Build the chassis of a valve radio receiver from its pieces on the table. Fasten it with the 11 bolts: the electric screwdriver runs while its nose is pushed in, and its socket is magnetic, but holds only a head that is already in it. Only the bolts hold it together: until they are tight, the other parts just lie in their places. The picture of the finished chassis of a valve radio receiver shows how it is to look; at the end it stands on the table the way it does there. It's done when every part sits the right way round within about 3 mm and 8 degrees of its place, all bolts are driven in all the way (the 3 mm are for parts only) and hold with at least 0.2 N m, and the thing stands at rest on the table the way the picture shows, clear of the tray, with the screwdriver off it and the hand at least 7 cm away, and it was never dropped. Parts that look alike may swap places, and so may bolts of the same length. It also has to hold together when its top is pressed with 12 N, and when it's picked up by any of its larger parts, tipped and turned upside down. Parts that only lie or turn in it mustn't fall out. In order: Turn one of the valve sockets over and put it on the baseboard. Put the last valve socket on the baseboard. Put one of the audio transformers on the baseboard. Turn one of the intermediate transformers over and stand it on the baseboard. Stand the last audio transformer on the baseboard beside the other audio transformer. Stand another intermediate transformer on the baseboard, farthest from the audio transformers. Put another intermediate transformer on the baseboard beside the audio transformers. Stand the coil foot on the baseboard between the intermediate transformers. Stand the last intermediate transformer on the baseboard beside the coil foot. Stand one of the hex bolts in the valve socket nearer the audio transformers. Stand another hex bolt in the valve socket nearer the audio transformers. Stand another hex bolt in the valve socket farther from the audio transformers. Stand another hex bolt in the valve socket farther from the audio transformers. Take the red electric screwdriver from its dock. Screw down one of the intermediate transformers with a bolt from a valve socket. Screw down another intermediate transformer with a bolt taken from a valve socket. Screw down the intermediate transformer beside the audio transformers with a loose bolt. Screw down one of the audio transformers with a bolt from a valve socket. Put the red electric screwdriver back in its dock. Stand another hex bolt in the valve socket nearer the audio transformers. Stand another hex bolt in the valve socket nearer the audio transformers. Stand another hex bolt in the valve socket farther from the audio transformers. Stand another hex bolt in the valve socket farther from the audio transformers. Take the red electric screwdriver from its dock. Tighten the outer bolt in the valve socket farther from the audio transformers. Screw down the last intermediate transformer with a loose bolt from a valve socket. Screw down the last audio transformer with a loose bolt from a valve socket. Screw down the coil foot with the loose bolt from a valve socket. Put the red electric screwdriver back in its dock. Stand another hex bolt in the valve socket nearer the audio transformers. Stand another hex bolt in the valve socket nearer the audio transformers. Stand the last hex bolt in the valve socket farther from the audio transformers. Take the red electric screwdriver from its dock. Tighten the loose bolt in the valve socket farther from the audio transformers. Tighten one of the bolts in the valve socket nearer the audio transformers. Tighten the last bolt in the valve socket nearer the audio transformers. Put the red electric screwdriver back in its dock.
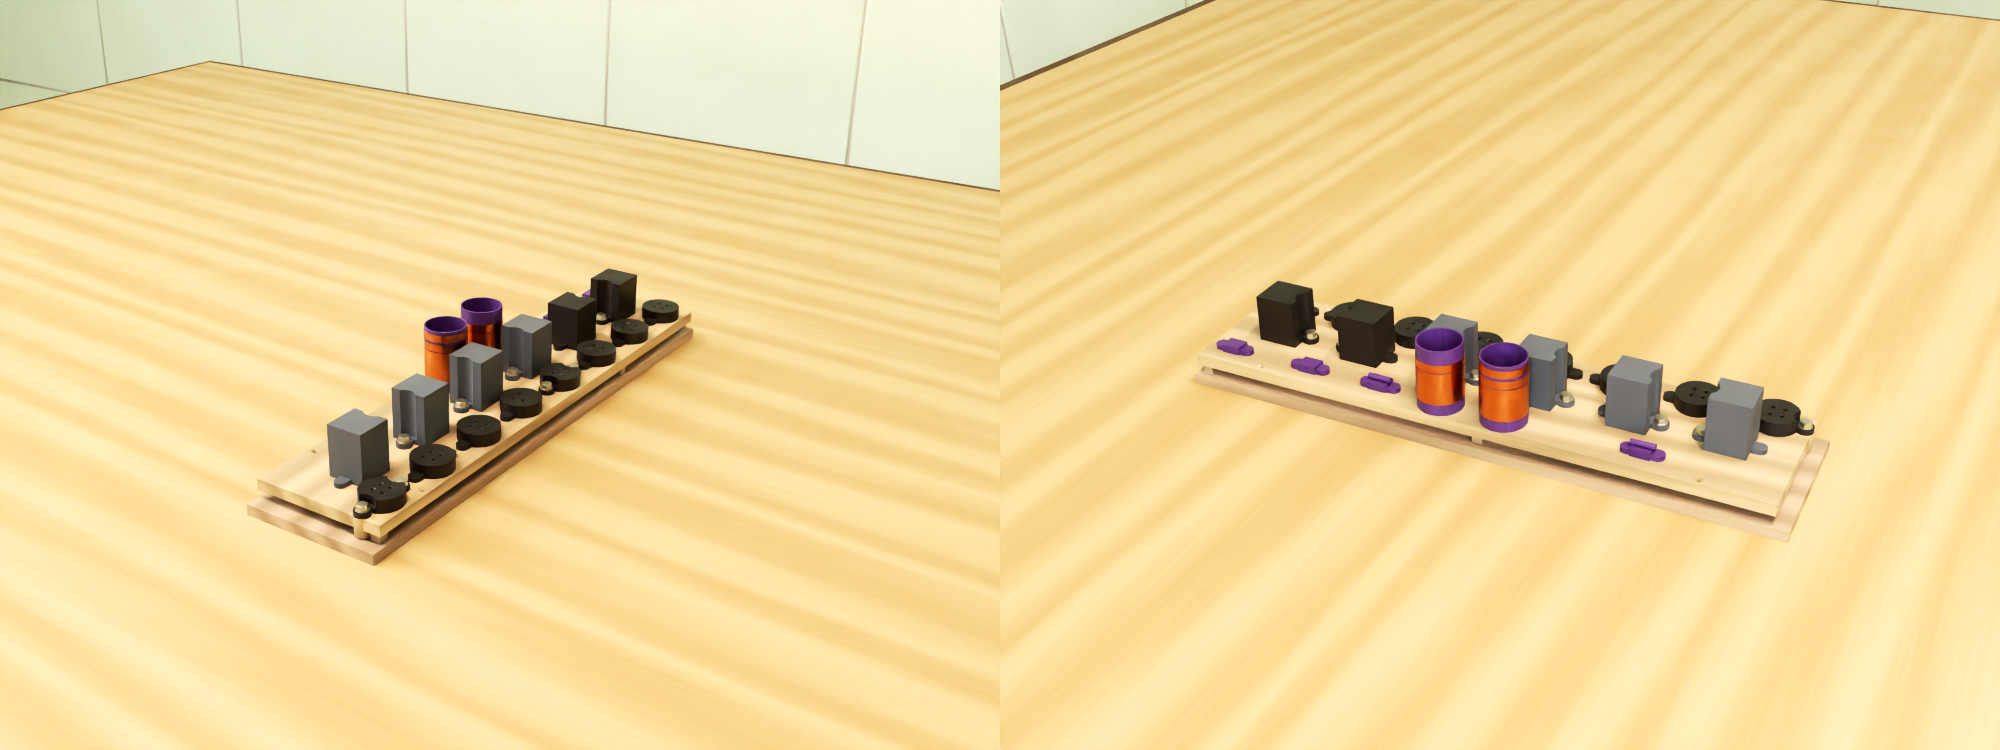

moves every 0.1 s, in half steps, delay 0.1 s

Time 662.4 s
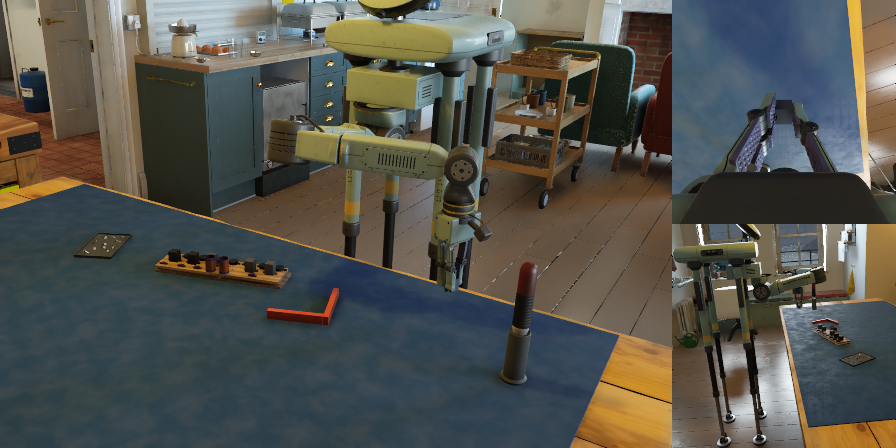C522 R560657565501600499576500565020e474594594

R401496532502448501500
R401494532502448501500
R399496533500450500500
R397500533500448500500
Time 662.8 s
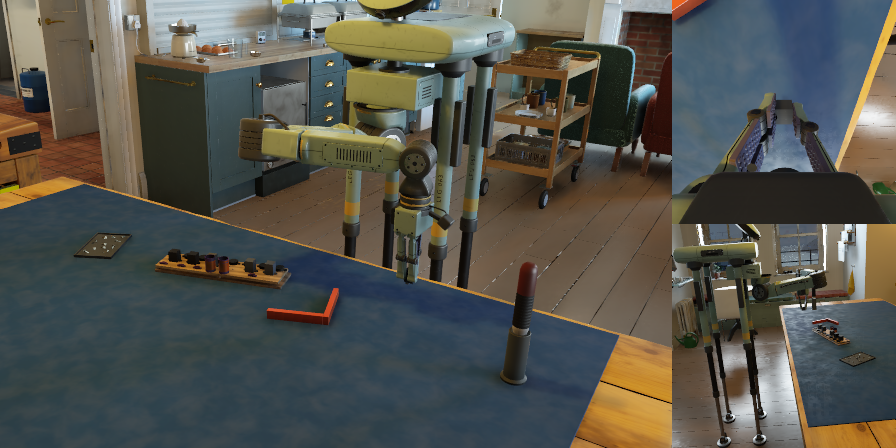C522 R538656572501600499545500589020e456597612

R403502532501448502500
R407502531501450502500
R404502534501450502500
R406502535502450501500
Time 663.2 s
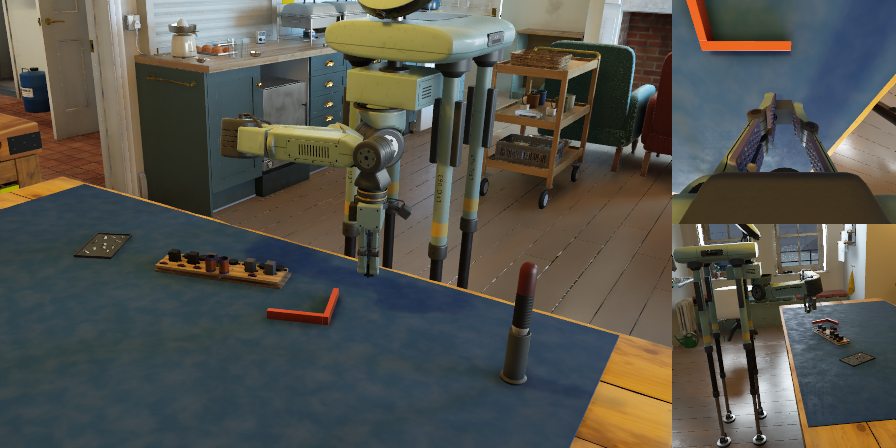C522 R520656579500600499513501599020e447601628

R407502537502448501500
R407502539500448500500e478534605
R407504539500448500500
R409504536501450502500e496494602
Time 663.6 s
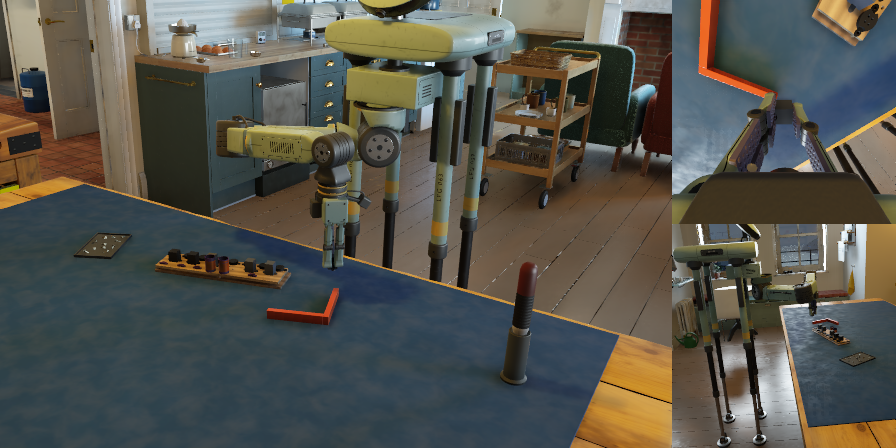C522 R499657587501600499474501596020e440608652

R404502534501450502500e501482600
R403498532501448502500
R402500530499448502500
R403504532501448502500
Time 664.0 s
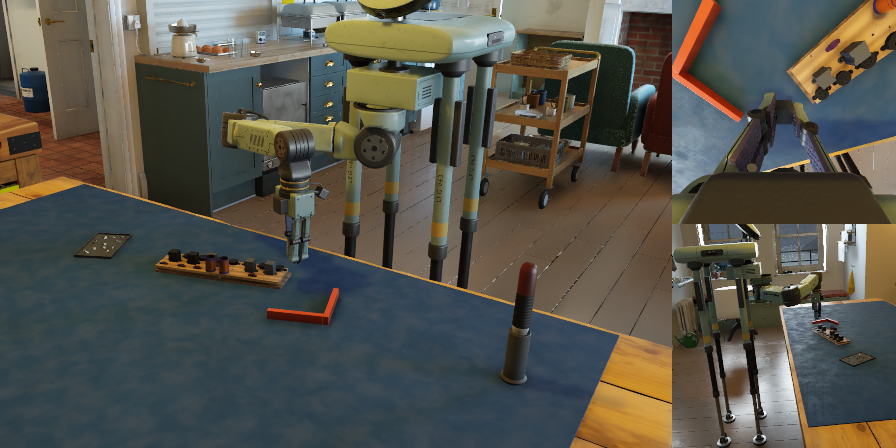C522 R478657594500600500439501579020e440608674

R401500530501448502500e515484569
R403496532500450500500e517472564
R405494537500450500500
R414498535499454502500
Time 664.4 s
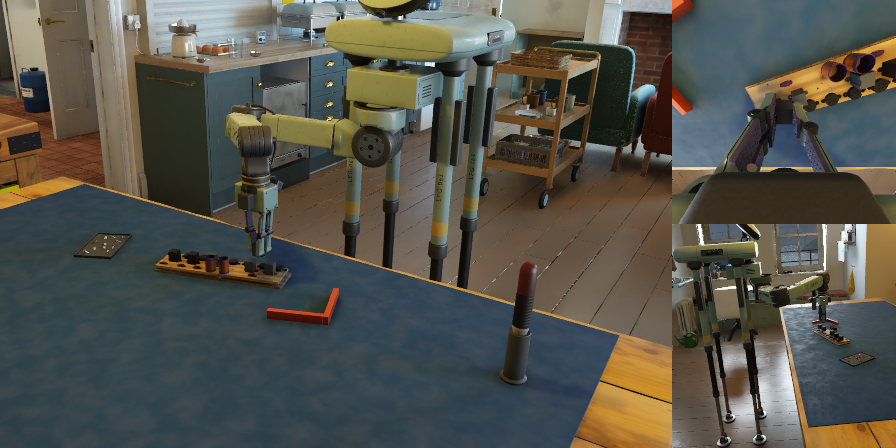C522 R456657602501600500414501551020e443607689

R428506526499460502500
R449520518501470502500
R469534509501482502500
R489540504
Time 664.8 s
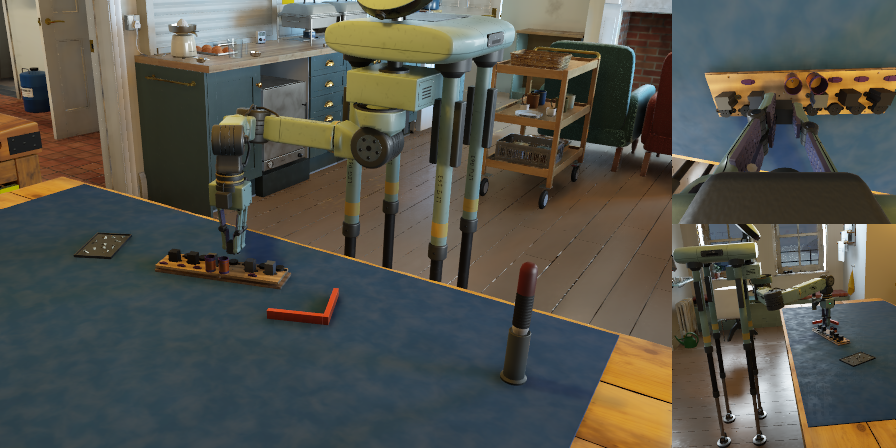C522 R442659607500600499404500526020e446610697

R498538501
R500530500
hold
R500502500500498500500
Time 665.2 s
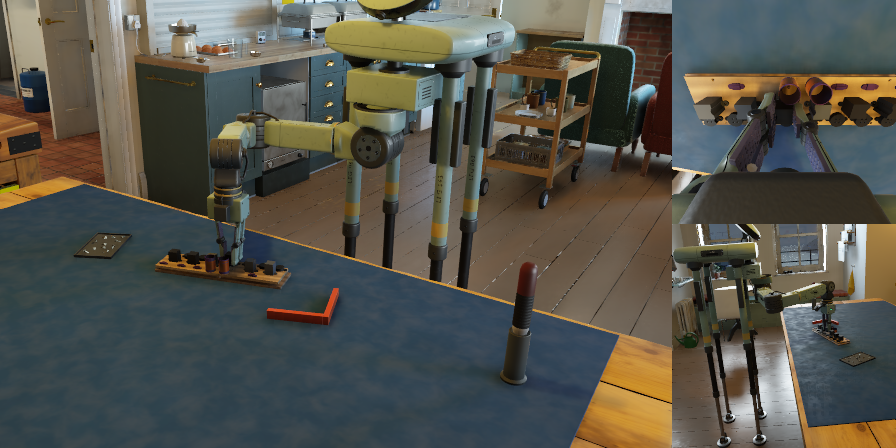C522 R442667607500600499403500525020e446614698

R500500500
hold
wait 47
R502502499
R501506498
